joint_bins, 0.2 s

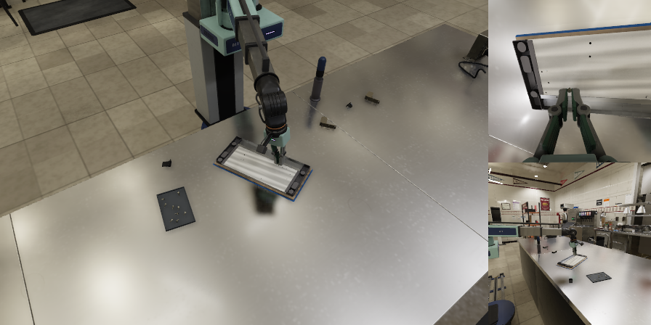R joints 24 88 156 156 7 -81 41, 791 -301 817, 16 6 -98, -90 -40 -17, 6. Torso joints 580. Base. Camera 1354 -819 1647, -56 37 -74, 56 83 -1

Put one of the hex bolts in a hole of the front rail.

118 128 130 130 113 122 117 9 128 128 128 128
